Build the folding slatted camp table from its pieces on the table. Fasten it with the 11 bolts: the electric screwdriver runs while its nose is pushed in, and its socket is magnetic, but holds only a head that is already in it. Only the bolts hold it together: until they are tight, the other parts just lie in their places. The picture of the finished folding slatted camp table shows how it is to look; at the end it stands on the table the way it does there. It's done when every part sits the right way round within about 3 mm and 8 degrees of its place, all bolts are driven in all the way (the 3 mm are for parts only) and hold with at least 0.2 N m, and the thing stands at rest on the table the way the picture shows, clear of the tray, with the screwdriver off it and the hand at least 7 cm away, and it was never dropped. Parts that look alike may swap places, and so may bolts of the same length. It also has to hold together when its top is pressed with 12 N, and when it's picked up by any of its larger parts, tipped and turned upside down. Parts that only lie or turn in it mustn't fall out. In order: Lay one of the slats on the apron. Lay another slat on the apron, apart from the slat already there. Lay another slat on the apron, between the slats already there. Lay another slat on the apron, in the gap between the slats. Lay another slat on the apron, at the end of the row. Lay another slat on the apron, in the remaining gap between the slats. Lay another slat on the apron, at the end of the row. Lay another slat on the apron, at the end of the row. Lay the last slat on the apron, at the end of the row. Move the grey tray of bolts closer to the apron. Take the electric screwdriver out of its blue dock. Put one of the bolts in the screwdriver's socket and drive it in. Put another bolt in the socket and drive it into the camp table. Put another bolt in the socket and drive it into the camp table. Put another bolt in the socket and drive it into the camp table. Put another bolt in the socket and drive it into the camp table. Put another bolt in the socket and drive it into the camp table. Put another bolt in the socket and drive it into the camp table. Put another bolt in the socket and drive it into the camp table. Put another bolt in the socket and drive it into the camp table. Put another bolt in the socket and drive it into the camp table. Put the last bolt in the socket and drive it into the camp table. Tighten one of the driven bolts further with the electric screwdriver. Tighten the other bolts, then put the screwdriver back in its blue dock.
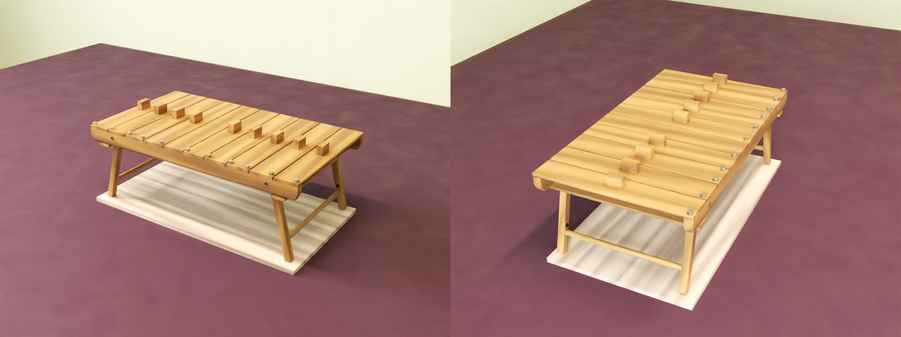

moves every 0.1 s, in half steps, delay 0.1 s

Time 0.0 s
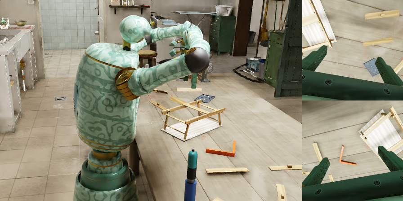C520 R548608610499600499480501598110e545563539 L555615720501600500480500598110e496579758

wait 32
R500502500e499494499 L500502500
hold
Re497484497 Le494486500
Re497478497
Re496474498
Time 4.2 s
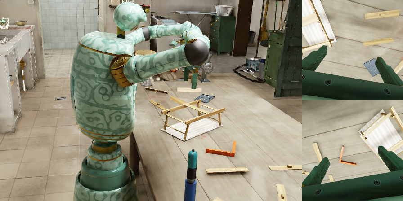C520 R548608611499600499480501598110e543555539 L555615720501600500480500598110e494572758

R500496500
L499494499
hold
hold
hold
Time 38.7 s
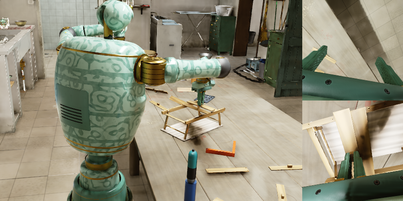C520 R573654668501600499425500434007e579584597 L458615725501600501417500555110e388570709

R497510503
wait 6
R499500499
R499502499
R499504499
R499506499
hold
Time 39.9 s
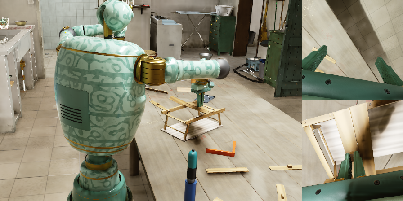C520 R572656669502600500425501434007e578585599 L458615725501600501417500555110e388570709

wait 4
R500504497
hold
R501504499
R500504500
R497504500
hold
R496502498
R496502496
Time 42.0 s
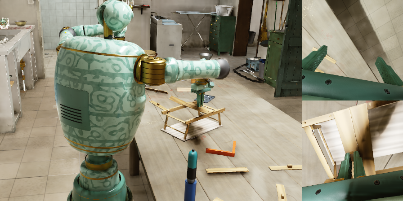C520 R572656669502600500425501434007e578586598 L458615725501600501417500555110e388570709

hold
hold
hold
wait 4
R501498499
R503488497
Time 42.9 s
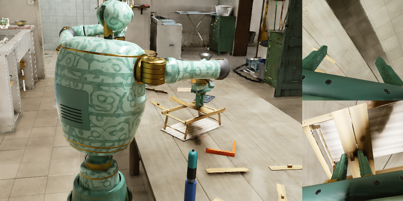C520 R572656669501600500425500434024e578586598 L458615725501600501417500555110e388570709

R509476492500500500505
R515464484
R521456475500500500509
R525456468
R524464470500500500506
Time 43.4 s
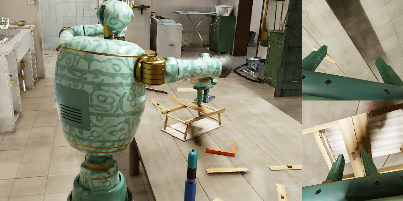C520 R576649665501600500425500434038e580582594 L458615725501600501417500555110e388570709

R516476476
R510488485
R504494493
R500498497
hold
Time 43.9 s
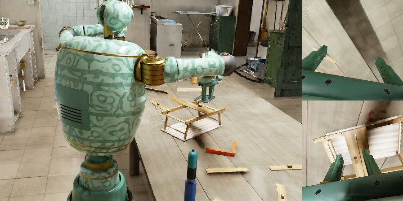C520 R580644660501600500425500434044e582579589 L458615725501600501417500555110e388570709

hold
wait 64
R500500494
R501500483
R504500466500498500500
R509502439500496500500
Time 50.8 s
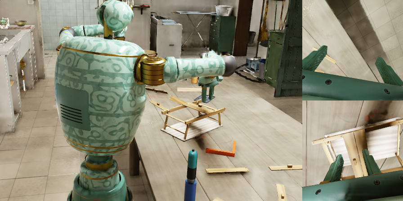C520 R580644658501600500425500434044e582579587 L458615725501600501417500555110e388570709

R513504417500492500500
R513504403500486500500
R513504394500482500500
R512502390500480500500
R514502389499478501500
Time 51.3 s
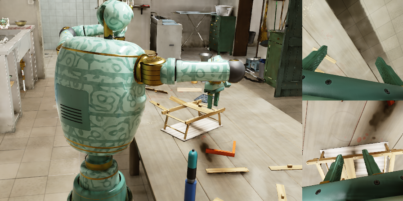C520 R584645634501600501433501426044e585579565 L458615725501600501417500555110e388570709

R512508390497474500500
R511514391497472500500
R511514391500472500500
R511512389500472500500
R512510393497472500500
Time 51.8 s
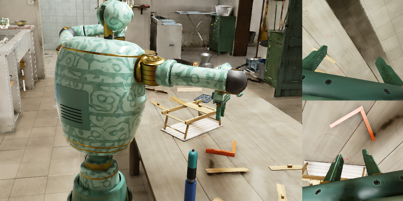C520 R588648605501600501453501412044e580581537 L458615725501600501417500555110e388570709

R512512396497470500500
R513516397500470500500e440516419
R511518394500468500500
R509518396497468500500
R509522396497466500500e435504443
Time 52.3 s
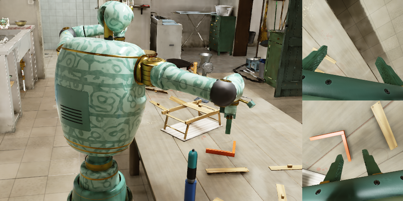C520 R592652577501600501480501402044e565585513 L458615725501600501417500555110e388571709

R513528400500466500500
R514536410500468500500
R514544421499472499500
R509550437499480499500e478506485
R507542461500488500500
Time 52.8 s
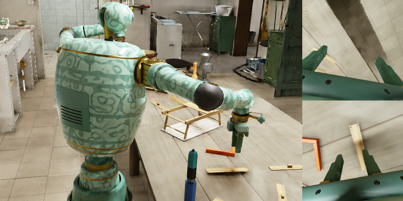C520 R595662553501600501508501400044e551584501 L458615725501600501417500555110e388571709

R505528482500494500500
R502514493
hold
hold
hold
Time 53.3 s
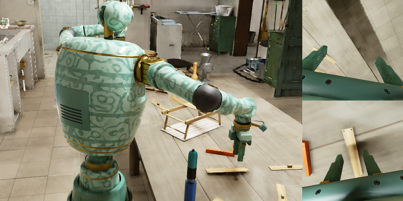C520 R596667550501600501512501401044e549586500 L458615725501600501417500555110e388571709

hold
hold
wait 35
R500494500
R503488500
R506484500
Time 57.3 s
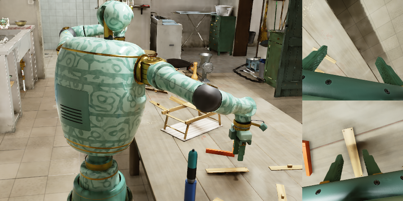C520 R596666550501600501512501401044e549586500 L458615725501600501417500555110e388571709

R506484500
R503488500
R500496500500502500500
hold
hold
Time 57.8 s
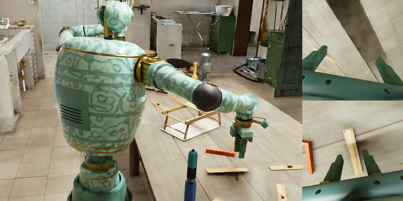C520 R597664550501600501511501401044e549585500 L458615725501600501417500555110e388571709

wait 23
R500500500500500500494
R496508498
R492520497500500500492
R487540495e500514500
R487556495
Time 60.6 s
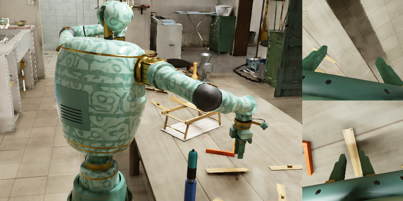C520 R596666550500600501511501401030e549585500 L458615725501600501417500555110e388571709

R489560497
R489554500
R493538501
R499522501500500497503
R500512500
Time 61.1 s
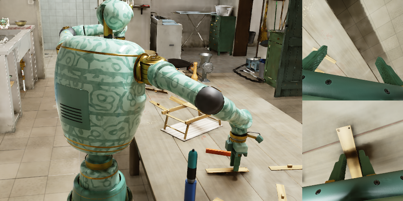C520 R594680549500600501511501401030e552588502 L458615725501600501417500555110e388570708

R500506500500500500496e500508500
hold
R499502501
R498502504
R498502510
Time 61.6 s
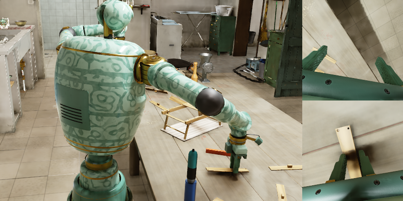C520 R594682550501600501511500401029e552590502 L458615725501600501417500555110e388570709

R498504513
R500506514500500500504e514494509
R500508511
R497510508e515492510
R498508504
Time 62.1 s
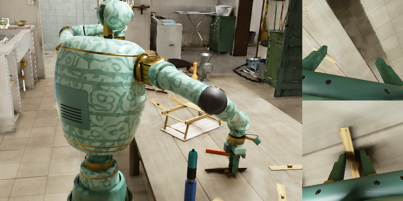C520 R593684553501600500511500401033e555589505 L458615725501600501417500555110e388570708

R499504501e510490507
R499502501 Le501504501
R500500500500500500504e503496503
R500500500
R500498500500500500497
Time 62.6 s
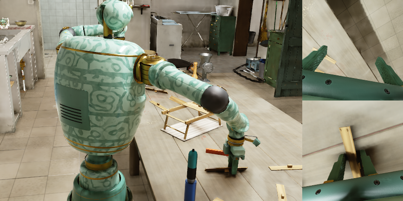C520 R593685553501600500511500401037e557588506 L458615725501600501417500555110e388570709

hold
hold
hold
hold
hold
hold
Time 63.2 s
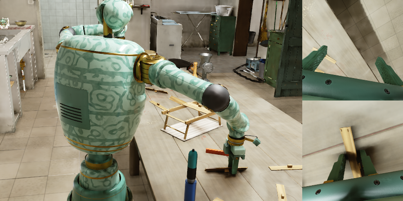C520 R593685553501600500511500401034e558587506 L458615725501600501417500555110e388570708

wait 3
R500498500500500500475
hold
R499500499
hold
hold
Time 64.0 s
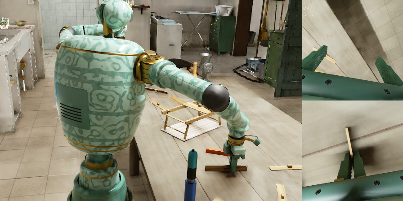C520 R593685553501600500511500401007e558587506 L458615725501600501417500555110e388570708

R500492500
R500484500
R501480499e496486496
R501480499
R501486499
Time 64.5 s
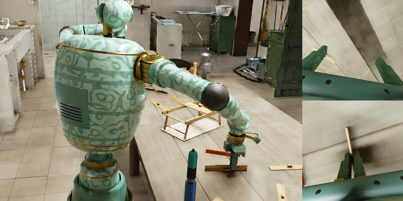C520 R594682553501600500511500401007e557586506 L458615725501600501417500555110e388570708

hold
hold
hold
R499498499500500500493
hold
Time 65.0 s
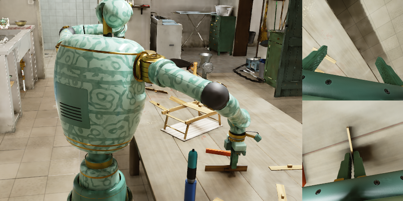C520 R594681553501600500511500401006e557585505 L458615725501600501417500555110e388569708

hold
hold
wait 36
R499494499
R499486499
R499472490493500498500
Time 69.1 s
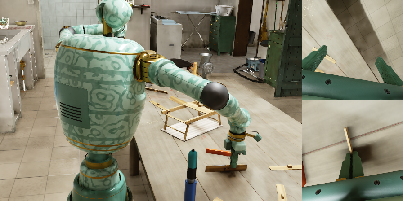C520 R594680553501600500511500401003e556585505 L458615725501600501417500555110e388569708

R501458477482500498500
R507456455465500497500
R511464435448500497500
R514482424436502496500
R515500420432502495500
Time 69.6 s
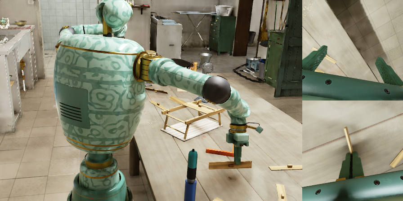C520 R595670542504596471511471405003e558580506 L458615725501600501417500555110e388569708

R517520424435500495500
R514532433441500495500
R507536452456500494500
R504536469472500496500
R501530483
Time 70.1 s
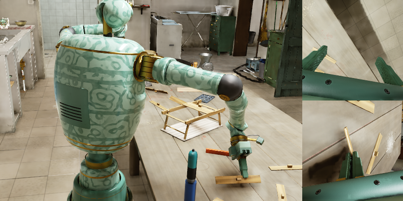C520 R599677525508570429507429430003e572583522 L458615725501600501417500555110e388569708

R499520493497500500500
R499512499
R501506499
hold
hold
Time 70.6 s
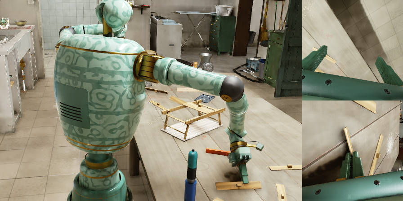C520 R599681524508568427507427433003e575585527 L458615725501600501417500555110e388569708

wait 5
R500500500500500500515
R500500500500500500505
R497498500500500500495
R497498500
hold
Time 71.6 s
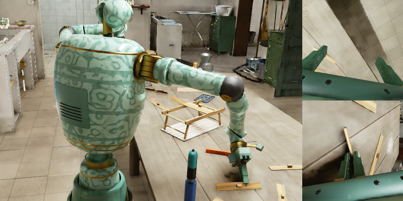C520 R599681524508568427507427433008e575585527 L458615725501600501417500555110e388569708

R500500506
R500500511
R498498516
R498496518500500500504
R501488518508500500500
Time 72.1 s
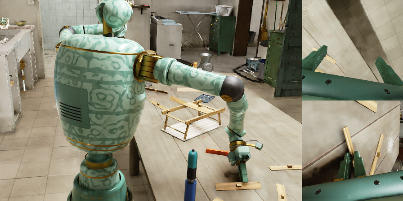C520 R599681526508568427507427433008e575586528 L458615725501600501417500555110e388569708

R504478516518500502512
R505466509535500503500
R508458500549500503510
R509458489559500505500
R510462482565500505509e398478406
